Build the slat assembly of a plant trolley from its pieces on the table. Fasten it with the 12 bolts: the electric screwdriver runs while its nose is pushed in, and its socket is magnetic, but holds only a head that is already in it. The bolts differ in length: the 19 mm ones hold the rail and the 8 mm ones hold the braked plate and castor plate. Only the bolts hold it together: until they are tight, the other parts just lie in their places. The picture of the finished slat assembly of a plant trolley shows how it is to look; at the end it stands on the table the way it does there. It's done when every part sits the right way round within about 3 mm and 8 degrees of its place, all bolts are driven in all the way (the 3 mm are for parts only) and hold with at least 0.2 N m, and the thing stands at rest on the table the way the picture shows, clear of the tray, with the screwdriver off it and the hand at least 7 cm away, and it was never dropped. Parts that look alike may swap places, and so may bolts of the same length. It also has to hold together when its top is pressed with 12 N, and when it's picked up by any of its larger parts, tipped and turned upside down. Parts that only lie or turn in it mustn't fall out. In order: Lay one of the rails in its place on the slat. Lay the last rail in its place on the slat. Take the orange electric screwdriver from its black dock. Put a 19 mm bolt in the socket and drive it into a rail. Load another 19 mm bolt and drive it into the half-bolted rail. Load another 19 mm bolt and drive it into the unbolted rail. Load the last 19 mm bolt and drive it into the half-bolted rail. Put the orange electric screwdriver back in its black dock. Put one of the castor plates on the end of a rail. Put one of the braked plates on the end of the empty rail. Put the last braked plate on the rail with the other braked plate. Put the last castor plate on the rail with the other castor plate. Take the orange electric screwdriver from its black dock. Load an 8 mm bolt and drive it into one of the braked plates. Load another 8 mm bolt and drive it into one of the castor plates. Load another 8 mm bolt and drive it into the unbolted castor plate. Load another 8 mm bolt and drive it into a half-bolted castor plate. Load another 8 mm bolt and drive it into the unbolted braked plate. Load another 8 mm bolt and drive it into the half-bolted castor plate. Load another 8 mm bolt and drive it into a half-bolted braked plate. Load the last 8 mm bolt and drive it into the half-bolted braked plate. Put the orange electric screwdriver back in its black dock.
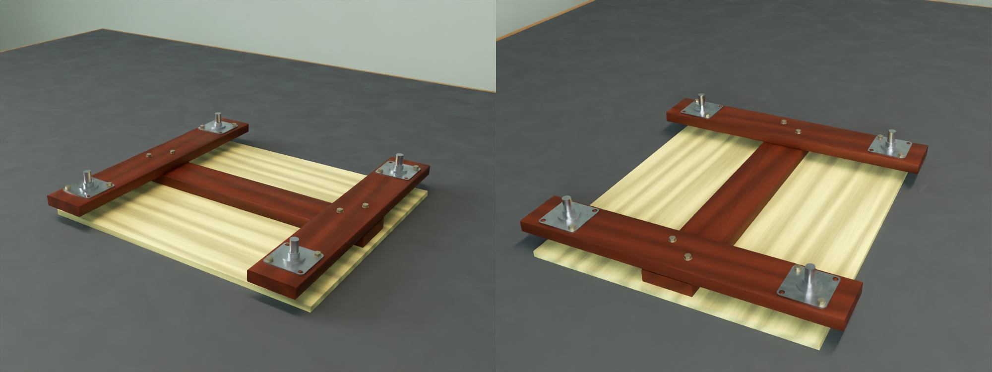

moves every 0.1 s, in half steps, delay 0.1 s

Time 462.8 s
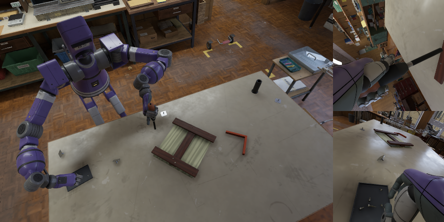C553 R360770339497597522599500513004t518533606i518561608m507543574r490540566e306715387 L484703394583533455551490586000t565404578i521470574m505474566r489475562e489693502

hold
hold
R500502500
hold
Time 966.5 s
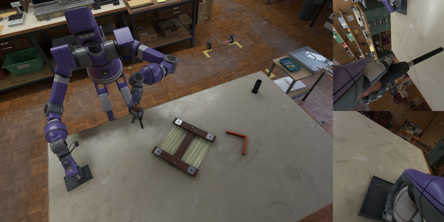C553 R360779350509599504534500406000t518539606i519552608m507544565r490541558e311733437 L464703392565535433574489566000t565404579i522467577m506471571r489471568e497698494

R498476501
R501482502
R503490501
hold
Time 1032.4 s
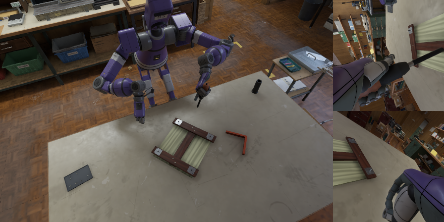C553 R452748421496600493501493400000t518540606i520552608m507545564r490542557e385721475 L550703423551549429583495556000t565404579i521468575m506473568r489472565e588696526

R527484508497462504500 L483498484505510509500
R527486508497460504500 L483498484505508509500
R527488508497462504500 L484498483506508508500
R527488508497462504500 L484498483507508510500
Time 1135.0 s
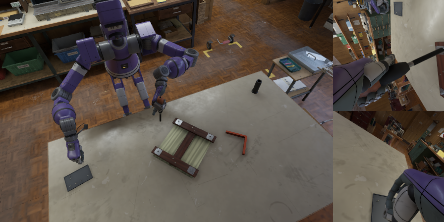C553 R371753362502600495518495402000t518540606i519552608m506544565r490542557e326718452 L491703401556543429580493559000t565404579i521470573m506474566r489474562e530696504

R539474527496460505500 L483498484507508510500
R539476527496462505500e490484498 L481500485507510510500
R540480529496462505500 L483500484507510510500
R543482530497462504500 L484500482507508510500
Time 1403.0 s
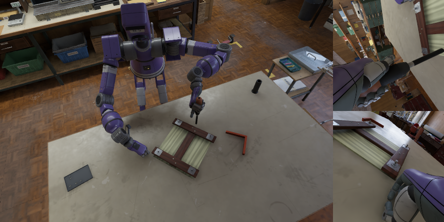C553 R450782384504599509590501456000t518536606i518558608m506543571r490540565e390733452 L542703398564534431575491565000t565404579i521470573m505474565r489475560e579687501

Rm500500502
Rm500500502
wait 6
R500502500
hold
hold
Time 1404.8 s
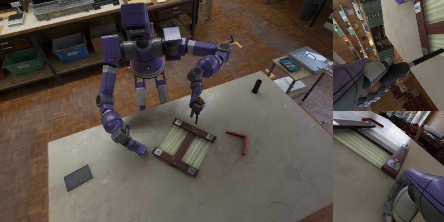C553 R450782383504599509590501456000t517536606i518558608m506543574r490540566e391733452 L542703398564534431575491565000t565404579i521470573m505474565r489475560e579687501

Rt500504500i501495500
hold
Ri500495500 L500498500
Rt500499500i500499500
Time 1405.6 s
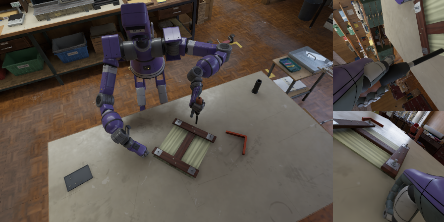C553 R450782383504599509590501456000t518540606i519553607m507543573r490540565e391733452 L542703398564534431575491565000t565404579i521470573m505474565r489475560e579687501

Rm500500497r500500497e518518509
Rm500500497
Rt500504498m500500497r500500497
Rm500500497
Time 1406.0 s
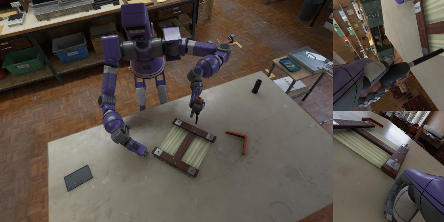C553 R450782383504599509590501456000t518540606i519552608m507543568r490540560e393735453 L542703398564534431575491565000t565404579i521470573m505474565r489475560e579687501

R500498500m500500497r500501497
R500494500t500503498m500500497
R500488500m500501498
R499484498r499501499
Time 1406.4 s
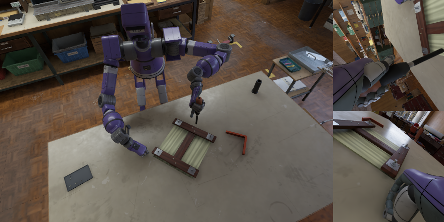C553 R450781383504599509590501456000t518540606i519552608m507543565r490541557e393735453 L542703398564534431575491565000t565404579i521470573m505474565r489475560e579687501

R499480498r499502499
R500474500
R501474502
R501480502r500500501
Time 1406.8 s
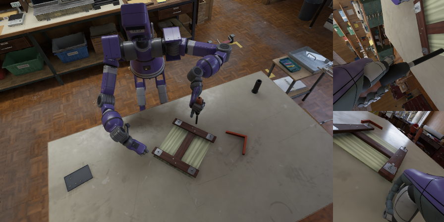C553 R450777383504600509590501456000t518540606i519552608m507544564r489543556e392734452 L542703398564534431575491565000t565404579i521470573m505474565r489475560e579687501

R503490501
hold
hold
hold
hold
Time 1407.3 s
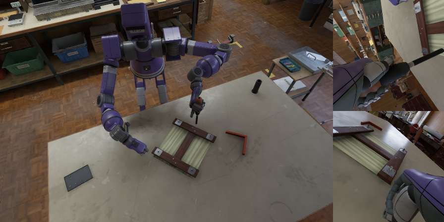C553 R450775383504599509590501456000t518540606i519552608m507544564r489543557e392733452 L542703398564534431575491565000t565404579i521470573m505474565r489475560e579687501

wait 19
Rt501503499
hold
hold
hold
hold
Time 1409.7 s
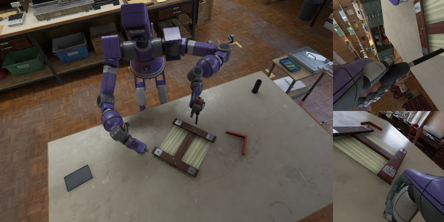C553 R450775383504599509590501456000t518540606i519552608m507544564r489543557e392733452 L542703398564534431575491565000t565404579i521470573m505474565r489475560e579687501

hold
R498498501
R498490501 L495500498501502502500
R500480500 L489498497502504504500
R502458504497494499500 L479498491505506504500
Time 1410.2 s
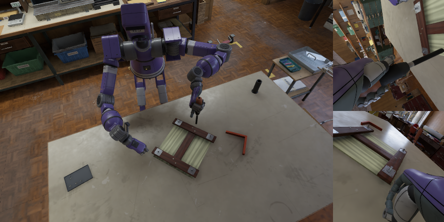C553 R450774383504599509590501456000t518540606i519552608m507544564r489543557e391733452 L542703398564534431575491565000t565404579i521470573m505474565r489475560e579687501

R504438507496488500500 L470496486505508506500
R505426509491478500500 L460498480509512509500
R507422512488470499500 L449498477510516511500
R508424519486466499500 L440498473511518512500
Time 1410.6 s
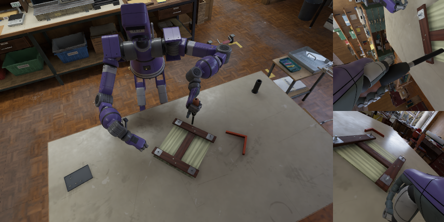C553 R451762384503600506593499464000t518540606i519552608m507544564r489543557e390730450 L535703395558540429580492560000t565404579i521470573m505474565r489475560e578687497

R507430521486464499500 L433500467511520512500
R507440521487462498500 L429500465514520513500e477490447
R506452520486464496500 L429500465514520513500
R506468520486464496500 L432498466512520514500
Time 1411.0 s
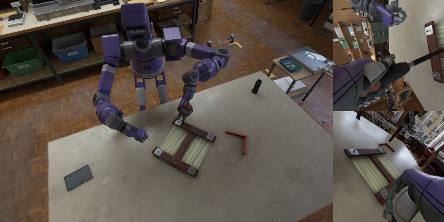C553 R453747388504600496599496490000t518540606i519552608m507544564r489543557e388725447 L521704388544550426588494548000t565404579i521470573m505474565r489475560e573686486

R503478519487464493500 L433500467512520514500
R503488519487464493500 L432502466514522513500
R503496519486466491500 L432502466514522513500
R505498518485468488500 L430500467512520514500
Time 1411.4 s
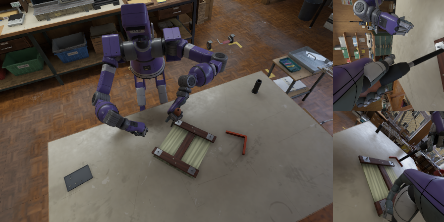C553 R454742392510599488598492517000t518540606i519552608m507544564r489543557e388724446 L506704381528560425594499534000t565404579i521470573m505474565r489475560e567685476

R504500516485470485500 L434498469512520514500e461492455
R502500517484472482500 L434498469514522513500
R501498515482474478500 L433498467514522513500
R500498513482480474500 L436502468511518512500
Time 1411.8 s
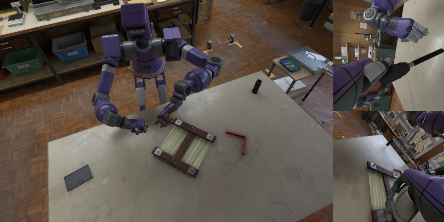C553 R455742395525595480590485540000t518540606i519552608m507544564r489543557e386727448 L491705374510569428598506519000t565404579i521470573m505474565r489475560e558684465

R499496512481482472500 L441500470510516511500
R498498513482484471500 L450500474510516511500
R500498513482484471500 L455500479507514510500
R499498512481484472500 L463504486505510506500
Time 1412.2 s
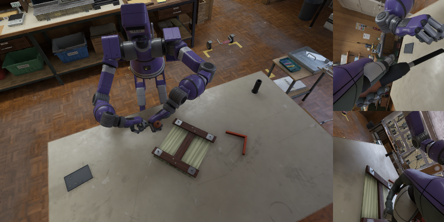C553 R456740398546584472579475555000t518540606i519552608m507544564r489543557e384733454 L478705367495575434599513507000t565404579i521470573m505474565r489475560e547686456

R501498511481484472500 L468508494505508504500
R501498511484486474500 L475512504504506503500
R500500509486488478500 L481514510
R499500507489492483500 L482514514501500502500
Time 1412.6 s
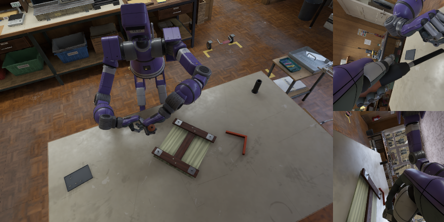C553 R457740400566569468566468568000t518540606i519552608m507544564r489543557e384738458 L470708366488577437599516501000t565405579i521470573m505474565r489475560e541689453

R501500506493494486500 L485514515e504500503
R502498504495494491500 L490510512
R501500502496496493500 L495506507
R501502502498498496500 L497506504502502499500
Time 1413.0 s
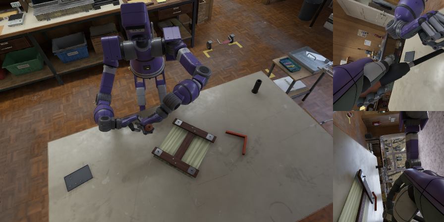C553 R457739401574559468559466573000t518540606i519552608m507544564r489543557e385739460 L467710368488577437599517501000t565404579i521470573m505474565r489475559e541689453

hold
hold
hold
hold
hold
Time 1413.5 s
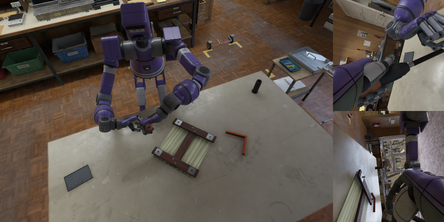C553 R457739401575557468558466574000t518540606i519552608m507544564r489543557e385740461 L467711369487577437599516500000t565405579i521470573m505474565r489475559e541690453

hold
hold
hold
hold
L501498502
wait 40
Rt500502499
hold
hold
hold
hold
hold
hold
hold
R504498495
R511498490
R512498489
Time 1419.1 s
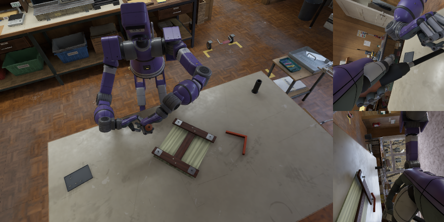C553 R458739401575557468558466574000t518540606i519552608m507544564r489543557e385739460 L467711369487577437599516500000t565404579i521470573m505474565r489475559e542690453

R511496492
R508492494
R503490496
R501492497
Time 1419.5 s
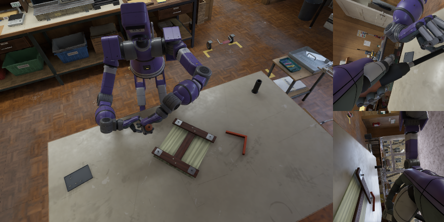C553 R460738399575557468558466574000t518540606i519552608m507544564r489543557e387738458 L467711369487577437599516500000t565405579i521470573m505474565r489475559e542690453

Ri500496497
R501496497
hold
hold
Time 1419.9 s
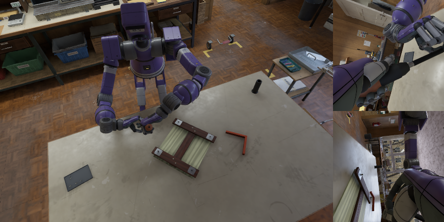C553 R460737398575557468558466574000t518540606i519552608m507544564r489543557e388738458 L467711369487577437599516500000t565404579i521470573m505474565r489475559e541689453

hold
hold
hold
hold
hold
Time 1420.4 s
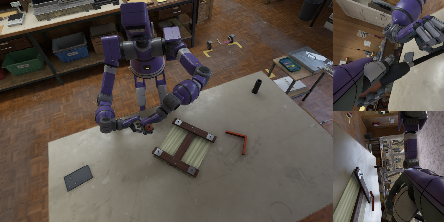C553 R460737398575557468558466574000t518540606i519552608m507544564r489543557e388738458 L467711369487577437599516500000t565404579i521470573m505474565r489475559e541689453

hold
Ri501496497
hold
hold
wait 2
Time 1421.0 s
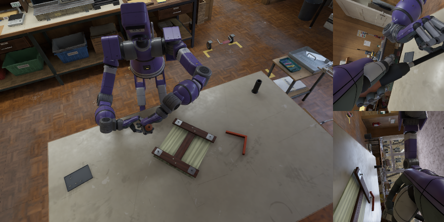C553 R460737398575557468558466574000t518540606i519552608m507544564r489543557e388738458 L467711369487577437599516500000t565404579i521470573m505474565r489475559e541690453

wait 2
R500498500498502501500 L501498502502496499500
R500496500497510506500 L503498501503490494500
R500496500496516509500 L504498503506486490500
R500498500496516509500 L504500503506484490500
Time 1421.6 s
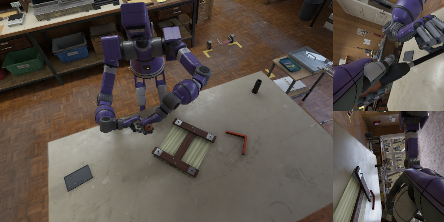C553 R460736398573558465560468573000t518539606i519552608m507544564r489543557e387738458 L468711369491578438599515504000t565404579i521470573m505474565r489475559e542688453

R501500502495516512500 L505500502506482490500
R503498501495518512500 L505500502505482488500
R504498503494518510500 L506498503505482488500
R502498504496516509500 L505498504506482490500
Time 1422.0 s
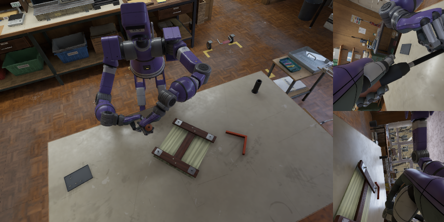C553 R460736398565562456570475567000t518539606i519552608m507544564r489543557e384739461 L469711369503580440599508515000t565404579i521470573m505474565r489475559e541684453

R502496504497516511500 L505500504506482490500
R502498504494518510500 L506500503505484488500
R501498502494518510500t499503499 L506498503505484488500e489476497
R500498500497516511500 L505498504504482491500
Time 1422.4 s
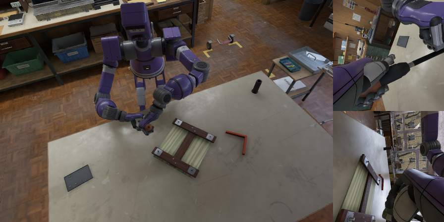C553 R460736398552565444581484556000t518539606i519552608m507544564r489543557e381740463 L471712370519582445596498529000t565404579i521470572m505474565r489475559e538680452

R499498498497516511500 L506498503504482491500
R499498498494516510500 L506498503505482488500
R500500500495512507500
R500500500499500498500 L496498502500502500500
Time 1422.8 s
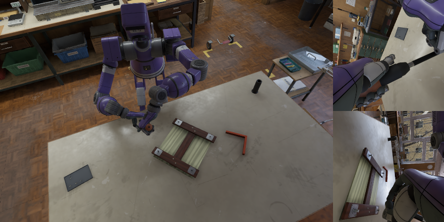C553 R459736397539566436588492546000t518539606i519552608m507544564r489543557e380740463 L473712371532581451591489541000t565404579i521470572m505474565r489475559e535675451

R500500500504488491500 L496500500497512506500
R502500499506482490500 L495500498495518512500
R503500501506482490500 L495500498495518512500
R503498501505482488500 L495498498497518511500
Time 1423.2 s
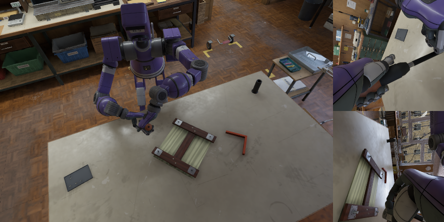C553 R459736398543566439586489549000t518539606i519552608m507544564r489543557e380740463 L472712370528581449592492538000t565404579i521470572m505474565r489475559e537677451

R501498502505482488500 L495498498497518511500
R497496499504482491500 L494498497495516512500
R497498499504482491500 L495500498495516512500
R496500497505484488500 L496500497495516512500
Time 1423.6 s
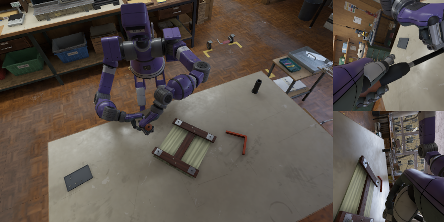C553 R460736398557564449577480561000t518539606i519552608m507544564r489543557e382740462 L470711370513581443597501524000t565404579i521470572m505474565r489475559e540681452

R495502496505484488500 L495500498495518512500r500497495
R497502495506482490500 L495498498495518512500
R500502496504482491500t500504498i500498500 L495498498495516512500
R501502497504484491500 L495498498495516512500
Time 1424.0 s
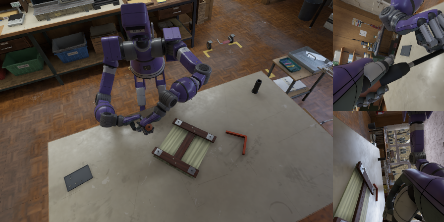C553 R460736398568560459566471569000t518540606i520551606m507544564r489543557e384739459 L469711369498579439599510511000t565404579i521470572m505474565r489475559e541686453

R502502499504486491500 L496498500496514509500e501512502
L496498500498508505500
R501498502i501497499
hold
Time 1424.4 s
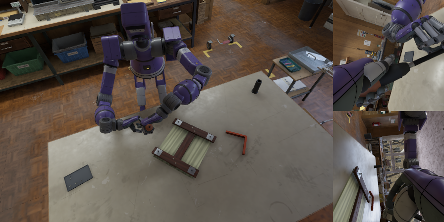C553 R460736398576557468558466574000t517540606i519551607m507544564r489543557e387737457 L467711369488577437599516501000t565404579i521471572m505474565r489475559e542689454

hold
R501502502t500504498
hold
hold
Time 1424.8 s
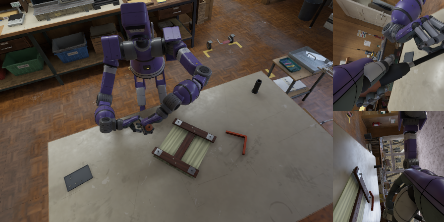C553 R460736398576557468558466574000t518540606i520550607m507544564r489543557e387737457 L467711369487577437599517500000t565405579i521471572m505474564r489475559e542689453

hold
hold
hold
hold
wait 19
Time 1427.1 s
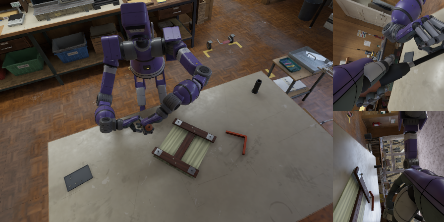C553 R460736398575557468558466574000t517540606i520550607m507544564r489543557e387737457 L467711369487577437599517500000t565405579i521471572m505474564r489475559e542689453

hold
hold
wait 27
R496498502m500500501 L502496499
R489494506t500502499i499501500m500499504r501498503 L502488495
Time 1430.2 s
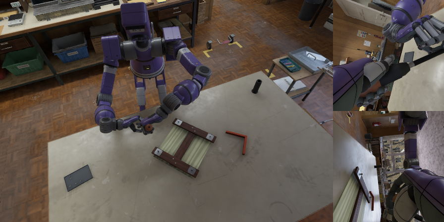C553 R460736398575557468558466574000t517540606i520550607m507544564r489543557e387737457 L467711369487577437599517500000t565405579i521471572m505474564r489475559e542689453

R480486508t500498499i499505500m500500506r500499505 L506480490500498500500
R467476515t500493500i498510500m500500506r500499505 L511474490499498498500
R462476513501504502500t500496500i499505500m500500502r500499506 L517474493495494496500
R465486507504512507500t500495501i499506501m500500502 L523478501492490493500
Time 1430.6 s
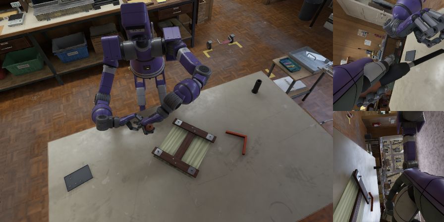C553 R455732400575557467558466574000t517537606i519557607m507544570r490541562e384737459 L469707367489576436599516501000t565405579i521471572m505474565r489475559e541687453

R470494500507522510500m500500502 L532486510490486489500
R478498496508528511500 L542494519485484485500
R482502496511532512500i500501500m499500502 L550496526482480482500
R484502495511534512500t500499500m500500502e466500518 L554496530480478483500
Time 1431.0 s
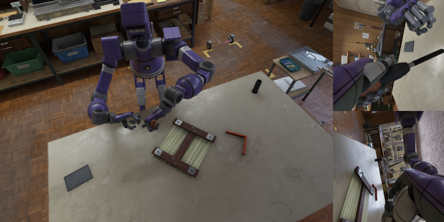C553 R449732400564565459572468561004t517534607i518561608m507544572r490540566e377737462 L477705369503570429599508511000t565405579i521471572m505474565r489475559e547684457

R485502497511532512500m500500502 L553496531480478483500e546488537
R485500497511532512500 L553500528479478482500
R484498495511532512500 L552496527479478482500
R484500495511532512500 L550498526480478483500
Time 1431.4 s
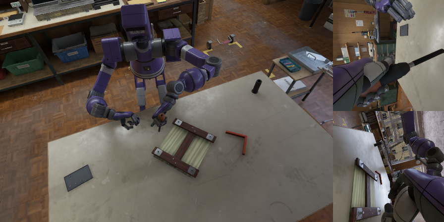C553 R445732399546574451588471539005t517533607i518561608m506544574r490540566e371738465 L489704375523556420596498526000t565404579i521471572m505474564r489475559e557683464

R484504495513534511500 L546500523483480484500
R483504493515534510500 L538498521484484486500
R483504493515534508500 L531496515487486489500
R481502494515534508500 L524500512491488491500
